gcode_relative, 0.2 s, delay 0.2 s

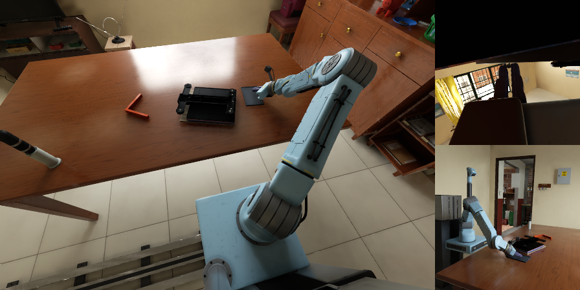R 669 -210 28, 68 53 -50, -61 79 1, 6. Base. Camera 7 168 612, 52 -13 -84, -24 -97 0

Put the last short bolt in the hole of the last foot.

G91 G1 X2.3 Y14.0 Z29.5 A-3.8 B4.5 C3.9 S0.0
